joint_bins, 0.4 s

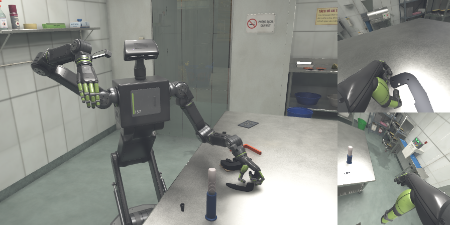R joints 4 126 29 111 -64 72 -144, 386 -304 472, 0 0 -100, 100 0 0, 96, tips 15 -12 123, 21 106 124, 4 106 125, -13 107 122, -28 104 102. L joints 7 27 2 97 14 -63 56, 527 370 0, 30 -30 -90, -71 -70 0, 28, tips 16 -17 107, 17 -76 108, 7 -44 74, -10 -40 66, -21 -39 60. Torso joints 395. Base. Camera 1484 -442 749, -88 36 -30, 39 92 -2

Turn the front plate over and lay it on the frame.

128 128 128 128 128 128 128 255 128 128 128 128 128 128 128 128 128 128 128 128 128 128 128 128 127 128 126 128 129 128 75 128 128 128 128 128 128 128 128 128 128 128 128 128 128 128 128 128 128 128
